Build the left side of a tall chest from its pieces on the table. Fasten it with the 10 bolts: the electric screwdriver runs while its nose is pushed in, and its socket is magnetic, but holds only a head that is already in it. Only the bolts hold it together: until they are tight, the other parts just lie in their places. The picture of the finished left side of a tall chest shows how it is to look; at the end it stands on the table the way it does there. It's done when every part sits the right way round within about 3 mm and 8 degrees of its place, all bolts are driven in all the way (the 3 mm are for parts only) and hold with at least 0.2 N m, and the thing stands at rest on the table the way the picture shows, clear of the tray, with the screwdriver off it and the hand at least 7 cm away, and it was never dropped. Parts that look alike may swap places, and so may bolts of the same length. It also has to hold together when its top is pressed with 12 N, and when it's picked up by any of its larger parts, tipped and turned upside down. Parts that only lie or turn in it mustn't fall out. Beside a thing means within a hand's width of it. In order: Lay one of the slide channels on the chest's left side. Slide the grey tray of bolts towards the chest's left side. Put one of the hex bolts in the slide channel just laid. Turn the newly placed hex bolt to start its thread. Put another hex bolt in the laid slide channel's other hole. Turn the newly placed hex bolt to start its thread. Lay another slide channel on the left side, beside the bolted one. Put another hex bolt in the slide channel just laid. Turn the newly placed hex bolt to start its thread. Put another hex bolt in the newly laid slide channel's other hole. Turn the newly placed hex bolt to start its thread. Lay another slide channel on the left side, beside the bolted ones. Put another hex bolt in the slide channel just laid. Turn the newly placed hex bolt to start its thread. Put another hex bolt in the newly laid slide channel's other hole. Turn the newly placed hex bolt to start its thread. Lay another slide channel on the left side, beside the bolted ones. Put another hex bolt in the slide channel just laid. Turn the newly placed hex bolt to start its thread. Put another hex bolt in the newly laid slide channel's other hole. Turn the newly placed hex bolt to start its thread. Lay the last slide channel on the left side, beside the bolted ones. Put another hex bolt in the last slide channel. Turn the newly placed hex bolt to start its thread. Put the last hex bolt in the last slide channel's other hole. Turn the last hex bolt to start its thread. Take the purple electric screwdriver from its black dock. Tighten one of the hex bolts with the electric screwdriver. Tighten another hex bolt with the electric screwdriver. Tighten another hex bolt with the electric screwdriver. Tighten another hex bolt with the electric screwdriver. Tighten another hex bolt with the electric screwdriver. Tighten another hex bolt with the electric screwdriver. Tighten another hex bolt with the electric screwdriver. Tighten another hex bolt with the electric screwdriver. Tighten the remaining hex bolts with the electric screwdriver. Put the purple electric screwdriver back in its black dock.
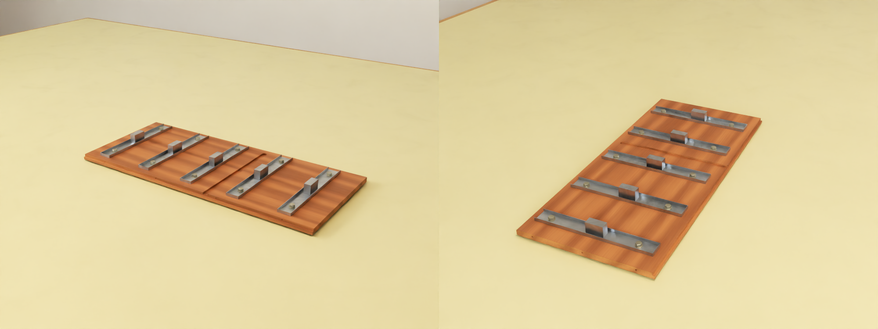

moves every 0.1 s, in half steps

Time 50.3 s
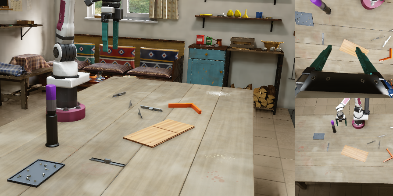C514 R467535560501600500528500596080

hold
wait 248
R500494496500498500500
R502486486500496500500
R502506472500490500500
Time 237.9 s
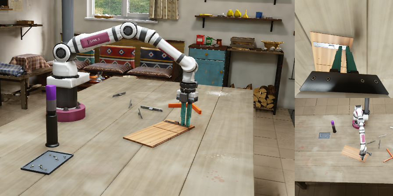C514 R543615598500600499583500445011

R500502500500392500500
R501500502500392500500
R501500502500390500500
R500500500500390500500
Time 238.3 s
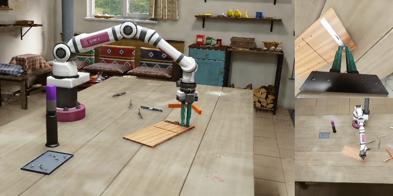C514 R543616597501600499594499535011

R500500500500390500500
R500500500500390500500
R500500500498390501500
R500500500498390501500
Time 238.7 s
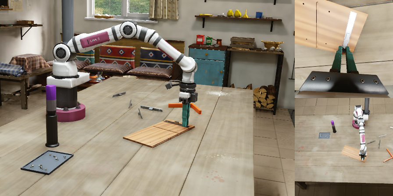C514 R543616597501600500537500593011

R500500500500390500500
R500500500500390500500
R500498500500392500500
R500498500500392500500
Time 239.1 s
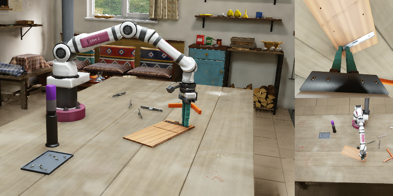C514 R543615598501600501456500590011

R500500500500422500500
R500500500498468501488
hold
R500500500500500500500
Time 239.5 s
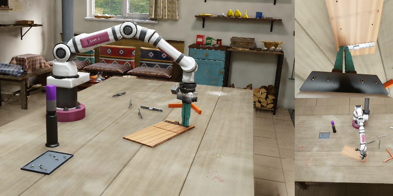C514 R544615598500600500435500576005

hold
hold
hold
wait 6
R500502500500514500500
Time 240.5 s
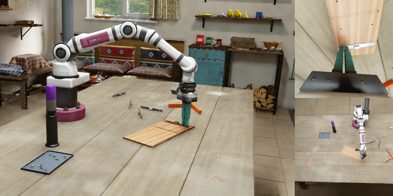C514 R544615598501600500437500577004

R500504500500550500500
R500504500500584500500
R500506500500598500500
R500504500500600500500
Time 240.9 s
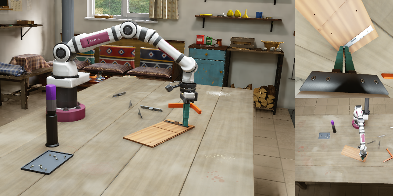C514 R543616597501600500493500600004

R500504500500600500500
R500504500500600500500
R500504500500602500500
R500506500500602500500
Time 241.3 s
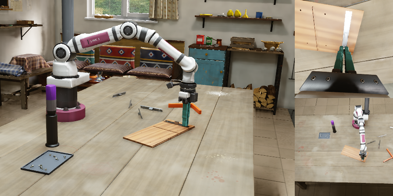C514 R543616597500600499557500582004

R500506500500600500500
R500504500500600500500
R498504501500600500500
R498504501500600500500
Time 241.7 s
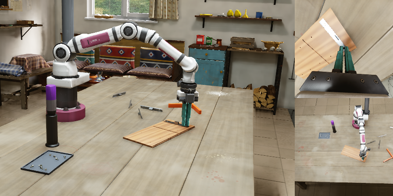C514 R543616597500600499599500512004

R498506501500600500500
R498506501500602500500
R498506501500602500500
R498504501500600500500
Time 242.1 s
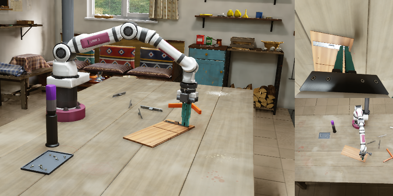C514 R543616598500600499580500440004

R498504501500600500500
R498506501500600500500
R498506501502602499500
R498506501500602500500
